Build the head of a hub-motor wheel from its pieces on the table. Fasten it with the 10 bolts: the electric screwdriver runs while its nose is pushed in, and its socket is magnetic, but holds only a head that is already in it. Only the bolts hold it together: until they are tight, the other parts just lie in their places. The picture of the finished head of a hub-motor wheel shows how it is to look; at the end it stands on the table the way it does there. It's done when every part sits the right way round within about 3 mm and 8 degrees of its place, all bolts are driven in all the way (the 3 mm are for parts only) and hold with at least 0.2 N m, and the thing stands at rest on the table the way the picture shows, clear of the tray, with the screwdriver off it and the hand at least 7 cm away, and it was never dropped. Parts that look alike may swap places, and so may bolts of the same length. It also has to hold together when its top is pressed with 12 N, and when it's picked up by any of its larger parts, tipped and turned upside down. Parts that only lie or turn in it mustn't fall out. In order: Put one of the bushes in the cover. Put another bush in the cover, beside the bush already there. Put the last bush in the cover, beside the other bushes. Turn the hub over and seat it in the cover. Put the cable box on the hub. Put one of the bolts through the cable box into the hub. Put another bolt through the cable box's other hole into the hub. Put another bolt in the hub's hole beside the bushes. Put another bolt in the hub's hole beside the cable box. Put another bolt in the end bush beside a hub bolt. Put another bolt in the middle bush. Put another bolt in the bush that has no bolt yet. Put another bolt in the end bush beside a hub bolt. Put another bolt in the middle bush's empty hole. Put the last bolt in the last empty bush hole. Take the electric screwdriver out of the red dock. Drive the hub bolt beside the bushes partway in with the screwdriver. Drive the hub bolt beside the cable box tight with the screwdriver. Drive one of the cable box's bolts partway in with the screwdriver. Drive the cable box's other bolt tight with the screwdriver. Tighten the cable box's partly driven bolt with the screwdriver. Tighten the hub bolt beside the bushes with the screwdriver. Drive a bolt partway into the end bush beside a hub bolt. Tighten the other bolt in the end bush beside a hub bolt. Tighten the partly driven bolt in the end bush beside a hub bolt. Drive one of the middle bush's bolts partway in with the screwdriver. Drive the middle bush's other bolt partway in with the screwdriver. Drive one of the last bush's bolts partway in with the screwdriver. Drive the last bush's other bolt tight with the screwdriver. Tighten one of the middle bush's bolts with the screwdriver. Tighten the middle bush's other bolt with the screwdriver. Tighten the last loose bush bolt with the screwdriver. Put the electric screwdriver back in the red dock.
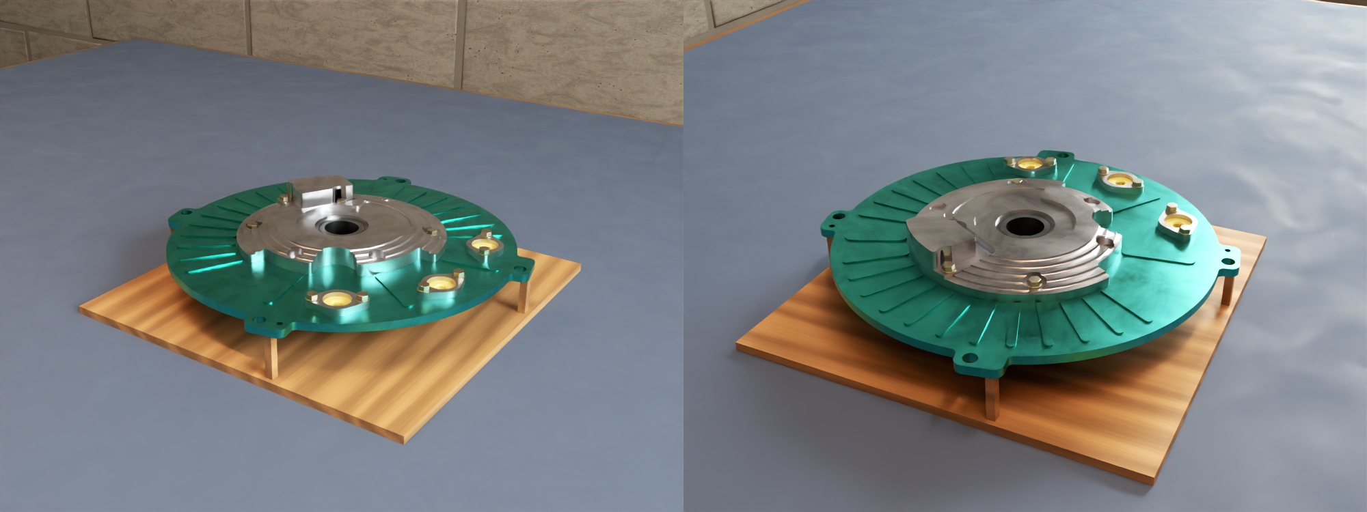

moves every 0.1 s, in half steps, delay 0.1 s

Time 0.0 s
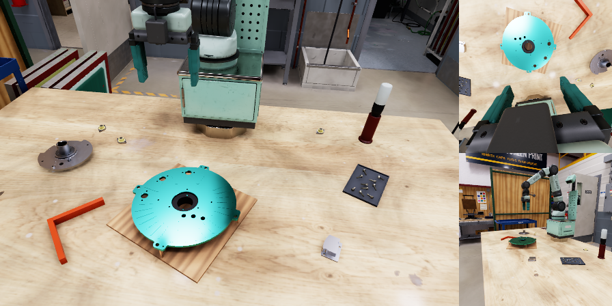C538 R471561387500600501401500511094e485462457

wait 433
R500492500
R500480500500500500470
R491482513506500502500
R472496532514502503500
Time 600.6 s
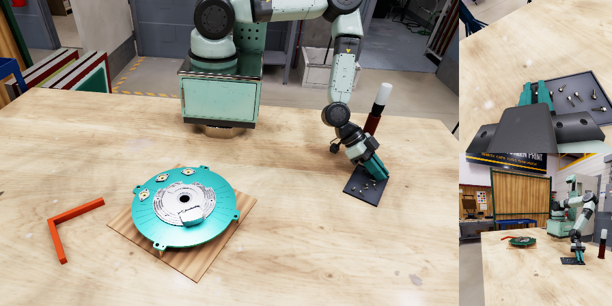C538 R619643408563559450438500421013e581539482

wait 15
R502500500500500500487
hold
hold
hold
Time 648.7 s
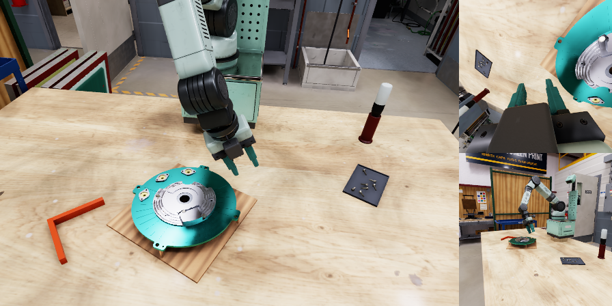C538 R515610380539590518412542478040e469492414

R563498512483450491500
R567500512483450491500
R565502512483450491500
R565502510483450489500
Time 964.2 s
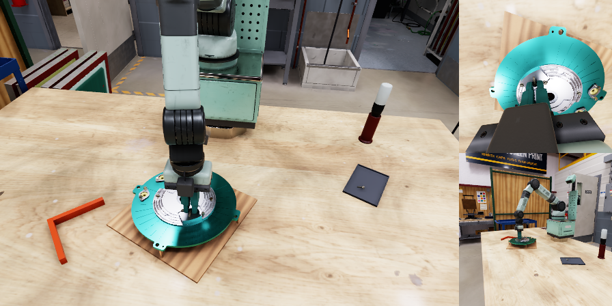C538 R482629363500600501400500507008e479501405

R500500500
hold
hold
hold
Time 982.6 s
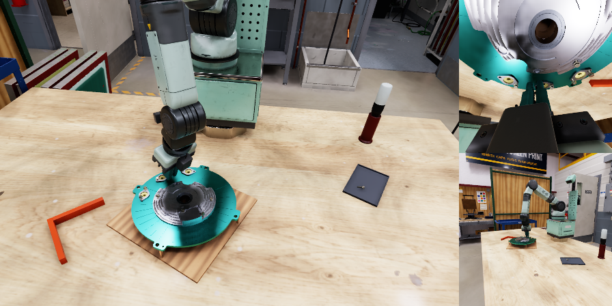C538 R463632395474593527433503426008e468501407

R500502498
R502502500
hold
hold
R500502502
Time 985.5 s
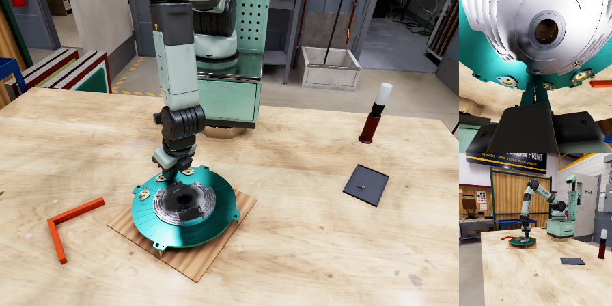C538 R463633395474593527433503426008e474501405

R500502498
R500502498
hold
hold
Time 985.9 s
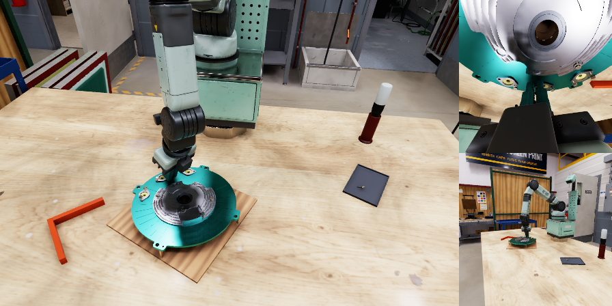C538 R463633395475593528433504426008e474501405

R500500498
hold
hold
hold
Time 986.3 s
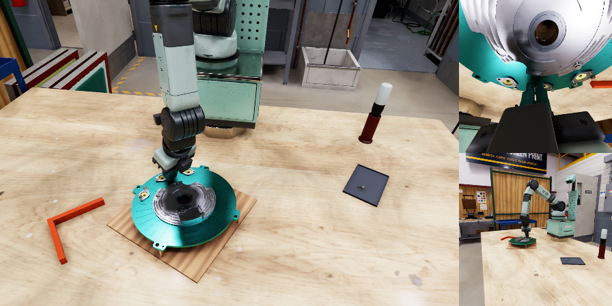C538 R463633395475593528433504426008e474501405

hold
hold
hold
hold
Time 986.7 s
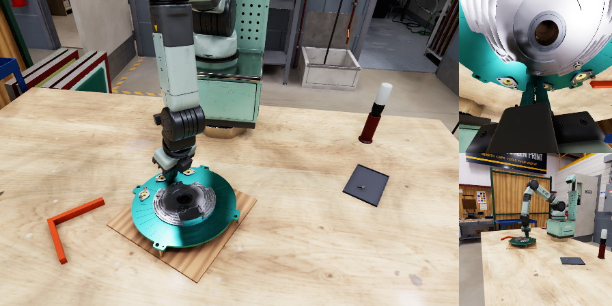C538 R463633395475593528433504426008e474501405

R500500498500500500514
R500500498500500500504
hold
hold
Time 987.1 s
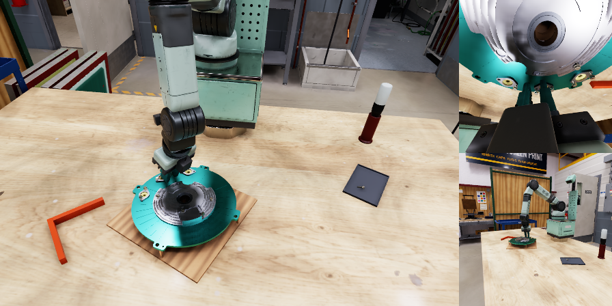C538 R463633395475593528432504426019e474502405

hold
hold
hold
hold
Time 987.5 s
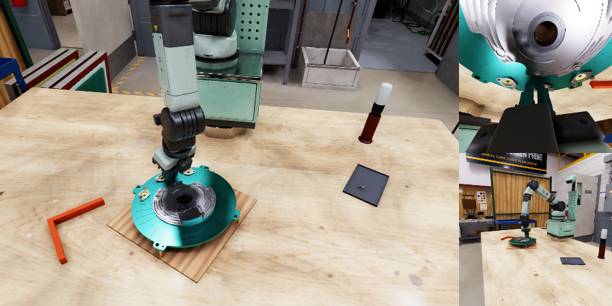C538 R463633395475593528433504426012e474502405

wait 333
R500496500
R502482500
R514468497498506500528
R541458490496520496500
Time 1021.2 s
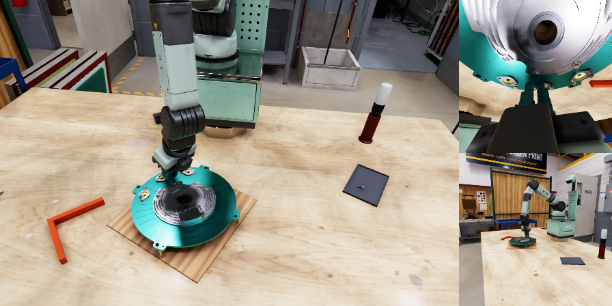C538 R463632395475593528432504426012e474500406

R569454484494534492500
R587452479490544493500
R599454478488548493500
R603456478488552493500
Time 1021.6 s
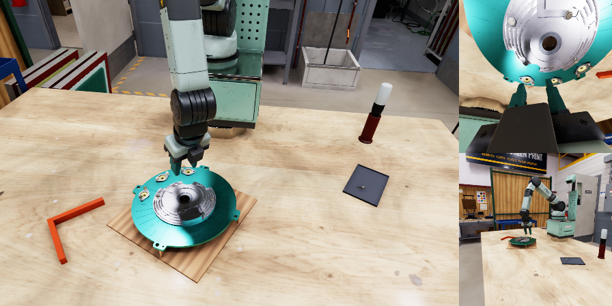C538 R476622392484595527418503443040e476493411

R599462482488552493500
R601466488486552495500
R600476496484552497500
R594486504484552499500
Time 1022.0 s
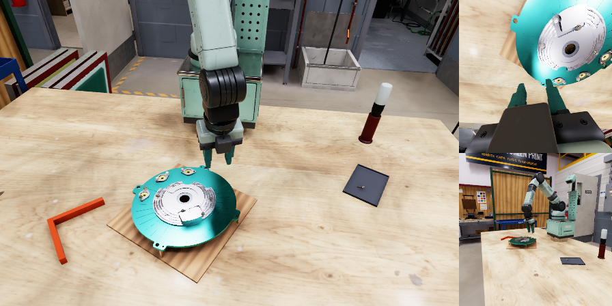C538 R499613387498598520402502479040e484486416

R595492508484552499500
R591496511486552501500
R595500514486554503500
R591500515486552505500
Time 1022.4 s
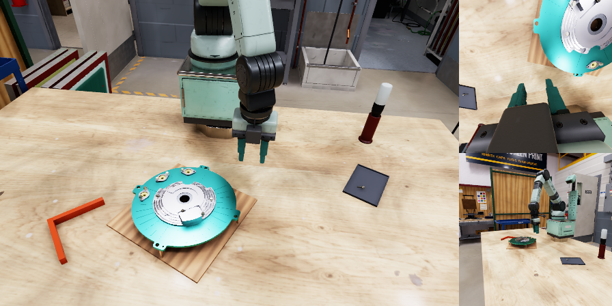C538 R520611389503600508402501519040e499482421

R591500515486550505500
R591500515486552507500
R587500517487552509500
R589500517487552511500
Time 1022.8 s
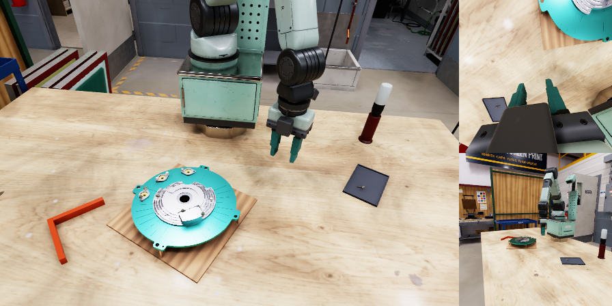C538 R539611391499600498416500555040e520482429

R587502517489552511500
R585506515491552511500
R585514515493552512500e587548543
R587526515493552514500
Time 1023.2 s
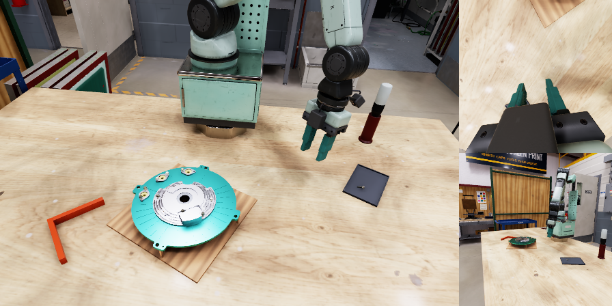C538 R559612395488599492444500583040e543487441

R587538513495552514500
R589548513495552514500
R583552509497550514500
R577552509499544512500
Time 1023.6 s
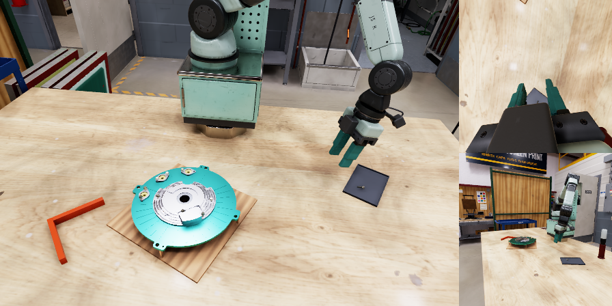C538 R578619397474596495481500598040e561504447

R566546506499538510500
R558542505500534508500
R548540503500528506500
R534536502500518504500
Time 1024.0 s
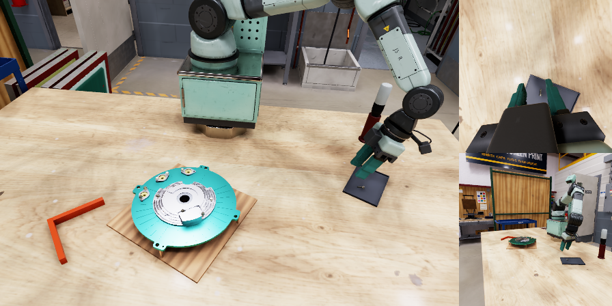C538 R593630399465593504512500599040e571525446

R522532503502510502500
R510524501
R502516500500502500500
hold
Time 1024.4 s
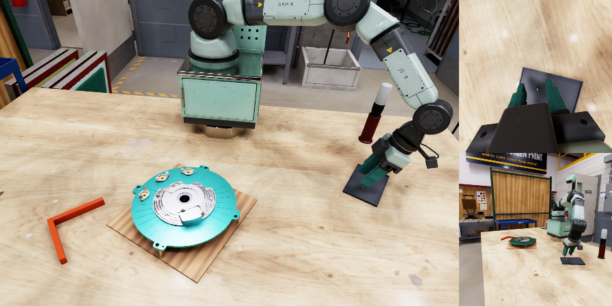C538 R598636399463592508521500598040e572536443

hold
hold
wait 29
R500502500500500500473
R498506500
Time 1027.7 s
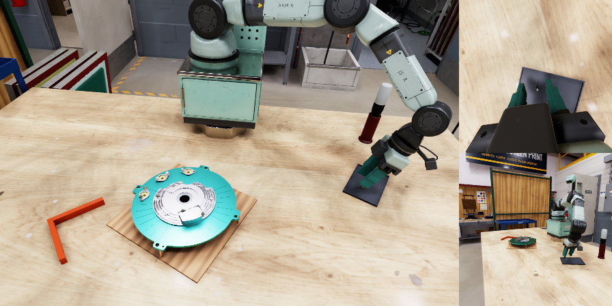C538 R598637399463593508521500598040e572537443

R498508500500502500500
R498510500
R500510500500502500500
R500510502
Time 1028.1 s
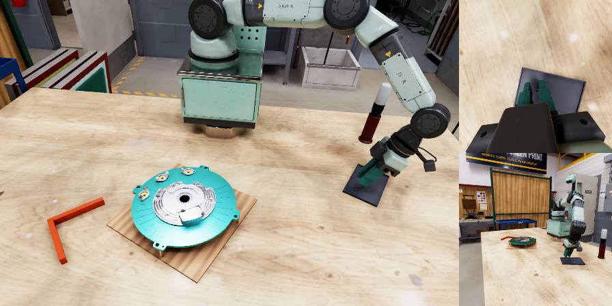C538 R598639399463593508522500598013e572538443

R500510500500502500500
R500512500
R500510500500502500500
R502508500
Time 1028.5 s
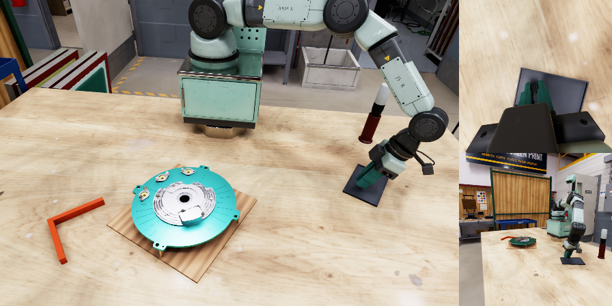C538 R598641399463592509523500597013e573540442

R500508500
R498508500
R500506500
R500504500
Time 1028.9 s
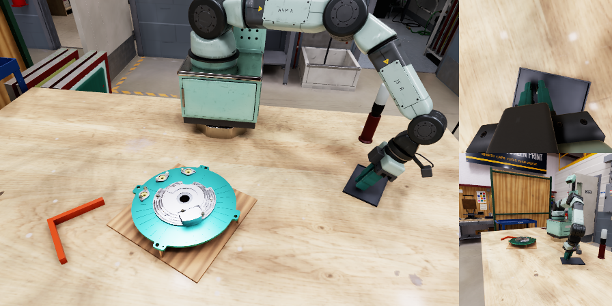C538 R598643399463592509524500597013e573541442

R500504500
R500506500
R500506500
R500504500
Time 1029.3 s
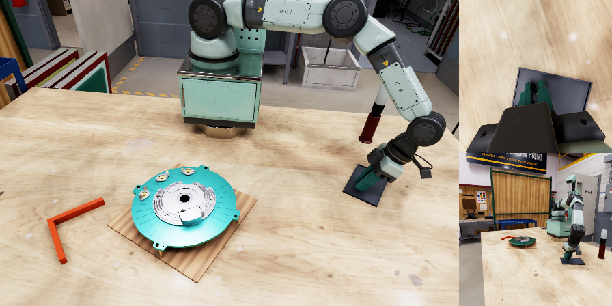C538 R598644399463592509524500597013e573542442

R500504500
R500500500
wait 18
R500500500500500500487
hold
hold
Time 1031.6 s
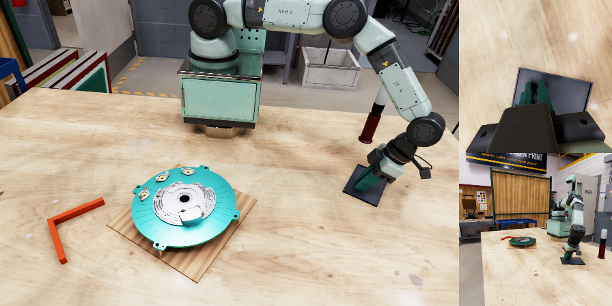C538 R598644399463593509524500597009e573542442

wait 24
R500488500
R498474498
R477468489502492496500
R449468479506484492500
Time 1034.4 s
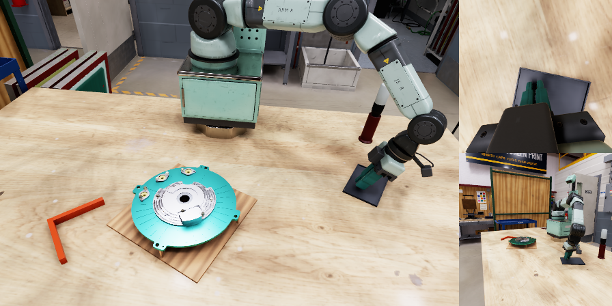C538 R597642399463593509524500597008e572540442

R426474470509476487500
R412482465511470485500
R406488464509466483500
R404488462509464483500
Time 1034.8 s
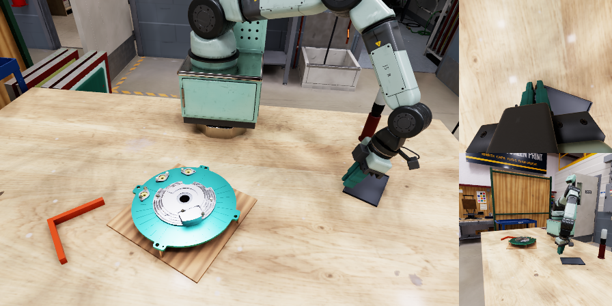C538 R583636393470595509506493600008e566524437

R402488462507460484500
R406490464505458484500
R404488466503456486500
R400484466501456486500
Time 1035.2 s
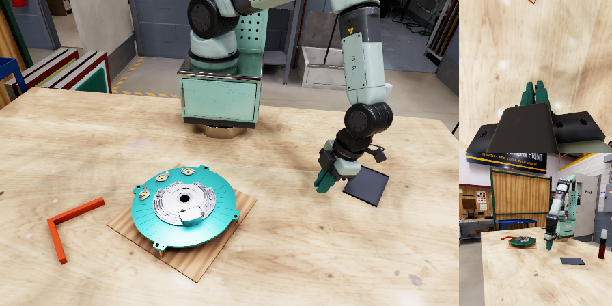C538 R562634385481598507475489596008e553511427

R398482466497452486500
R398484464495448486500
R402484466493448488500
R404482468491448490500
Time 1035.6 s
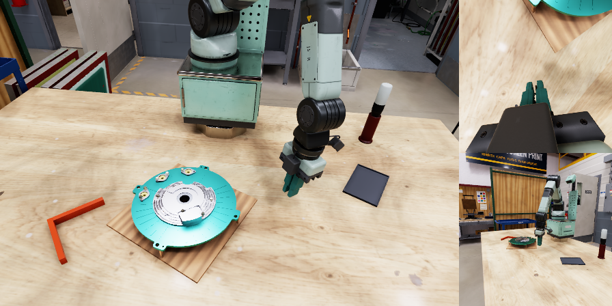C538 R539631378491600500442494581008e533501417

R404480468490448495500
R408480467488448497500
R412484467484448497500
R412488469484450499500
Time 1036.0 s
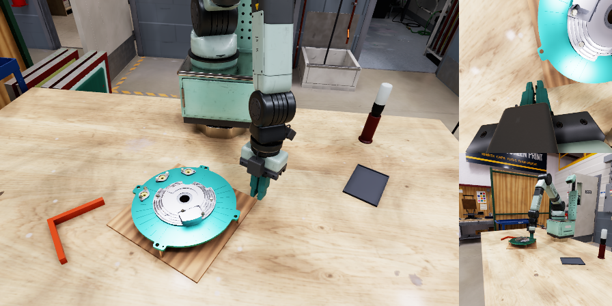C538 R519626371498599490415503552008e512494412

R410488469482450503500
R412484469480450505500
R416484467482454507500
R424488468483460509500
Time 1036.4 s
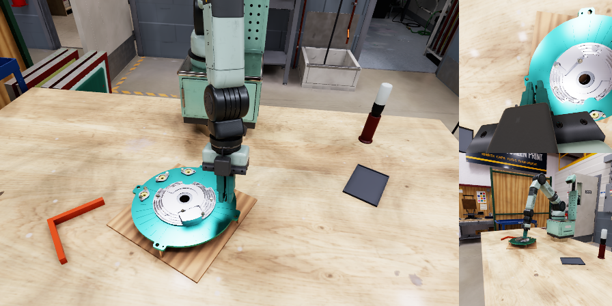C538 R499623365503597477401507515008e492491411

R434492472482466507500
R445498479484470505500
R459510484488478505500
R475522491494488502500
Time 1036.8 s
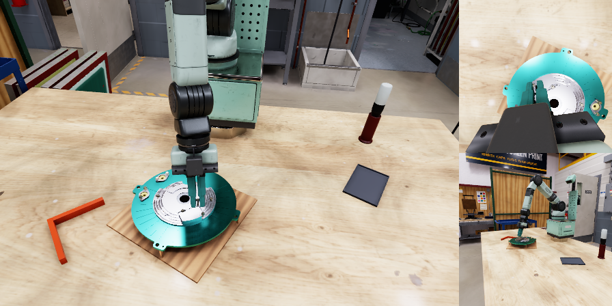C538 R485622359506594466401502487008e479491411

R490524495498494502500
R496518498
R500510500
hold
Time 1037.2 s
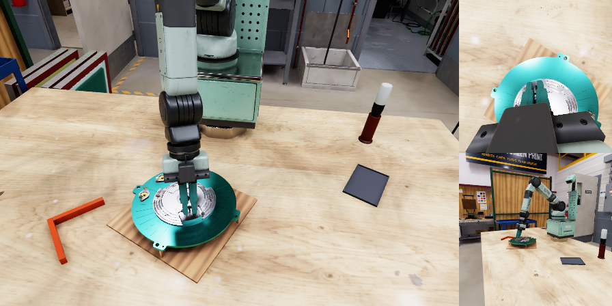C538 R481626358507593464402500481008e477495409

hold
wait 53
R500502500
R500504500498500498500
R500504500
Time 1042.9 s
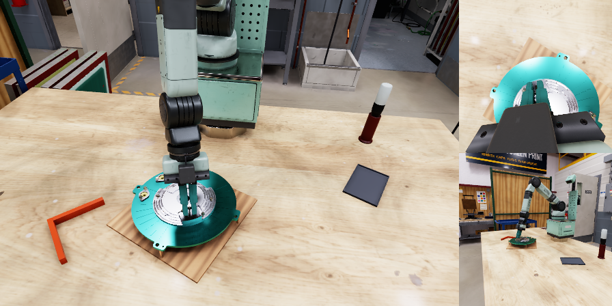C538 R481627358507593464402500481008e478496408

R500506500
R500506500
R500504500
R500504500
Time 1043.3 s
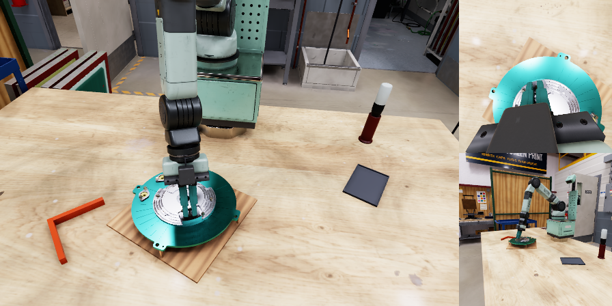C538 R481628358508593463402501481008e478497408

R500504500
R500504500
R500504500
R500500500
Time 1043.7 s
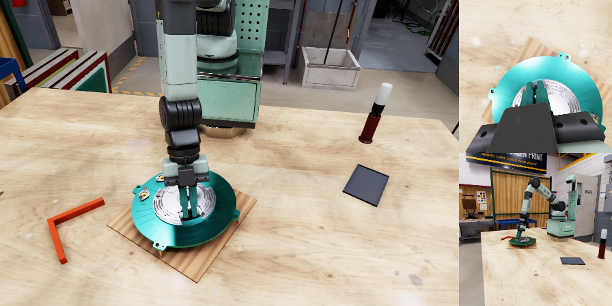C538 R481629358508593463402501481008e478497407

hold
hold
hold
hold
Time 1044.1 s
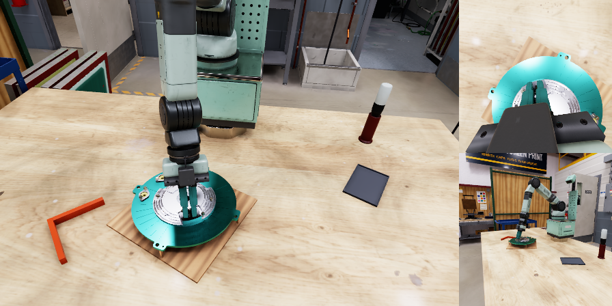C538 R481629358508593463402501481008e478497407

hold
hold
hold
hold
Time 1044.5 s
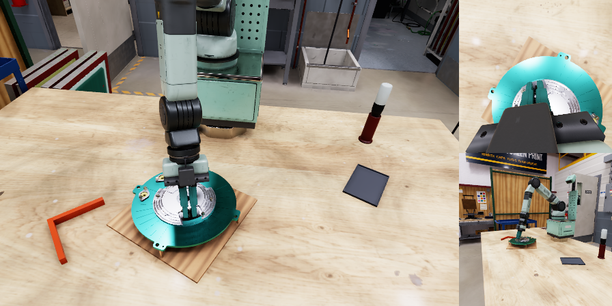C538 R481629358508593463402501481008e478497407

hold
hold
hold
hold
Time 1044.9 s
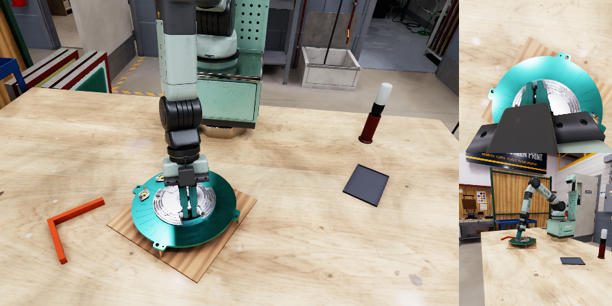C538 R481629358508593463402501481008e478497407

hold
hold
hold
hold
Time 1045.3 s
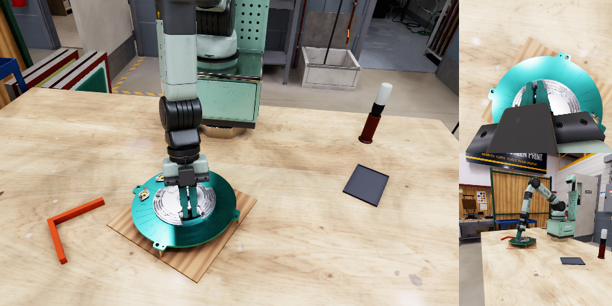C538 R481629358508593463402501481008e478497407

hold
hold
R500500500500500500515
R500500500500500500504
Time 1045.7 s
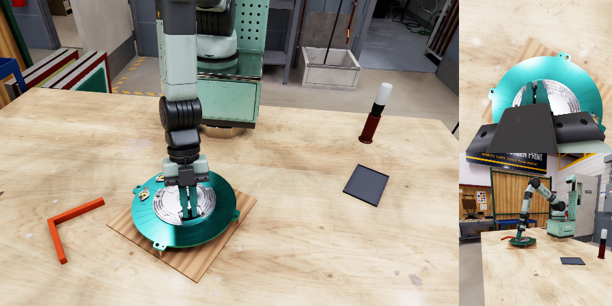C538 R481629358508593463402501481008e478497407

hold
hold
hold
hold
